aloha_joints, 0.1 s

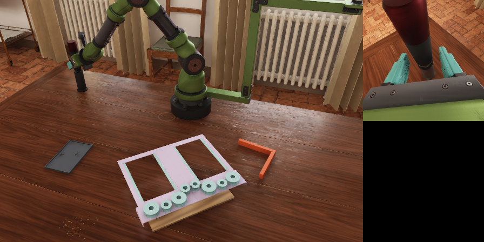R joints 51 29 -26 117 -112 34 -46, 20 -521 896, -40 -76 -52, -89 46 1, 62. Camera 1028 359 1478, -76 -30 -58, -35 93 -1
[0.895, 0.506, -0.452, 2.035, -1.962, 0.590, -0.804, 0.66]

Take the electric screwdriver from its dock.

[0.902, 0.510, -0.454, 2.023, -1.955, 0.582, -0.811, 0.66]
